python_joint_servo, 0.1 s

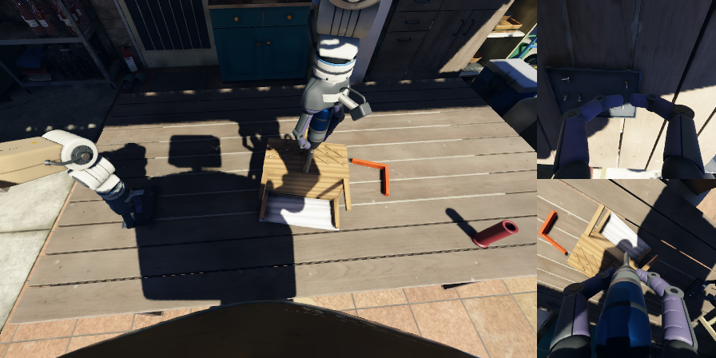R joints 120 1 -115 78 -72 34 47, 427 -95 343, 1 0 -100, -50 87 0, 22, tips 0 -20 145, 0 18 146. L joints 69 42 -104 64 -57 -2 127, 402 411 30, 0 0 -100, -97 -24 0, 7, tips 0 12 130, 0 -12 130. Torso joints 584. Base. Head 0 55. Camera 91 2 683, 57 0 -82, 0 -100 0
right.servo_j([2.098, 0.013, -2.006, 1.364, -1.257, 0.586, 0.812])
right.gripper.move(0.022)
right.move_thumb(0.000, -0.020, 0.145)
right.move_index(0.000, 0.018, 0.146)
left.servo_j([1.206, 0.738, -1.820, 1.126, -1.000, -0.043, 2.221])
left.gripper.move(0.007)
left.move_thumb(0.000, 0.012, 0.130)
left.move_index(0.000, -0.012, 0.130)
torso.move(0.584)
base.move(0.000, 0.000, 0.000)
head.move(0.000, 0.959)

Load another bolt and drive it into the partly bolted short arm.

right.servo_j([2.100, 0.013, -2.006, 1.363, -1.258, 0.587, 0.812])
right.gripper.move(0.008)
right.move_thumb(0.000, 0.001, 0.135)
right.move_index(0.000, -0.011, 0.131)
left.servo_j([1.201, 0.727, -1.820, 1.090, -0.998, -0.008, 2.201])
left.gripper.move(0.009)
left.move_thumb(0.000, 0.013, 0.130)
